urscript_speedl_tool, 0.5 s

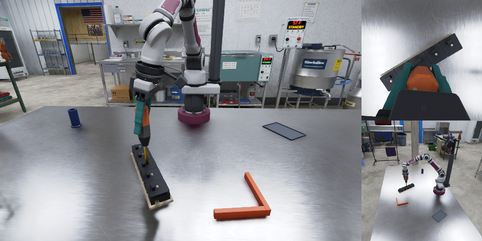R -113 216 456, -24 97 5, 21 0 98, 33. Camera 1137, 0 40 92, 100 1 0

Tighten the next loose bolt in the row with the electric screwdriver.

speedl(in_tool([0.018, 0.023, 0.004, 0.18, -0.14, 0.04]), a=5)
rq_move(255)
